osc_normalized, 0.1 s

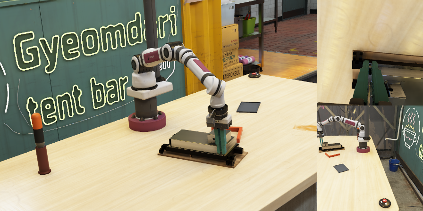R 532 -106 60, -3 11 -99, -95 -30 -1, 6. Camera 1545 -1274 748, -72 63 -31, 67 74 -7

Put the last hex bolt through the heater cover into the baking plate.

[0.000, 0.000, 0.000, 0.000, 0.000, 0.000, 0.90]
